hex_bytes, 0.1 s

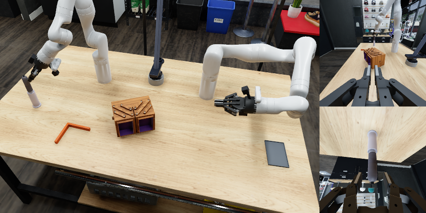R -655 826 1055, -67 74 0, 0 -1 -100, 50. L 276 781 809, -97 14 21, 22 0 98, 8. Camera 1046, 1 70 71, 100 -1 0

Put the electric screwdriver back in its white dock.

8058027DC8008008006AE8008007FF800800800E4F
